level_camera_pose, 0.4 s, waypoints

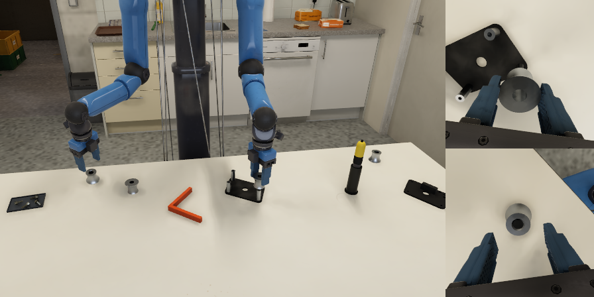R -490 707 1148, -5 98 20, 48 -15 87, 62. L 132 701 1044, -1 100 1, 53 1 -85, 49. Base. Camera 802, 0 49 87, 100 -1 0
R377677537495598520548485587062 L533675511499600501553501415049 B500500500

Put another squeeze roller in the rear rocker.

R377685538495598520548485587050 L533679511500600500553500415039
